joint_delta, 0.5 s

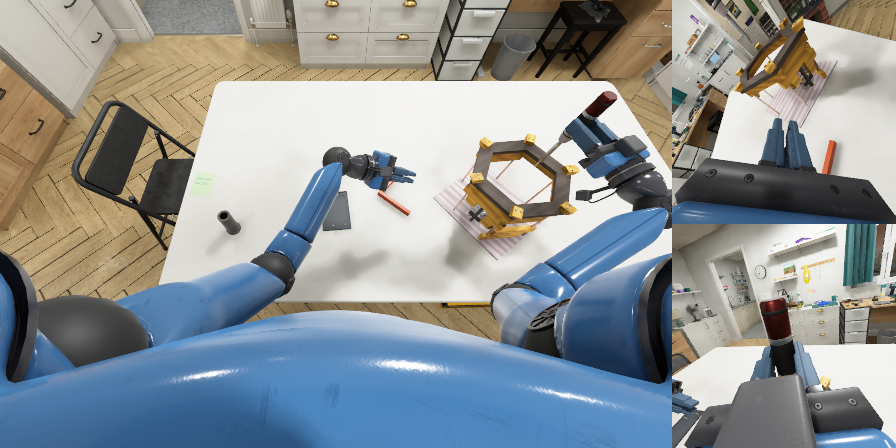R joints 57 23 94 83 -76 -61, 553 -546 381, 95 31 1, 31 -95 -1, 29. L joints -26 24 75 59 -65 60, 549 -207 192, 9 -91 -40, -63 26 -73, 8. Torso joints 681. Base. Head 0 64. Camera 92 0 826, 44 0 -90, 0 -100 0

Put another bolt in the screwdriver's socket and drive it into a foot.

R538554410456609473471 L528509525365384207501 B500500500 E501500
